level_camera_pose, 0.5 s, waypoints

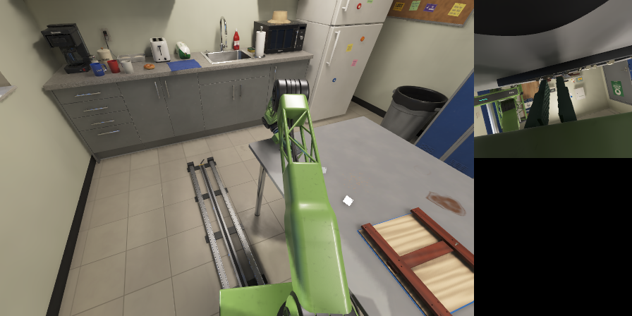R 330 730 867, 49 45 -75, 84 0 55, 14. Base. Head -5 42. Camera 748, 0 67 74, 100 0 0
R582683467549545425584500555014 B500500500 E500500

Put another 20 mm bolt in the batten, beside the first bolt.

R583685467 E501500
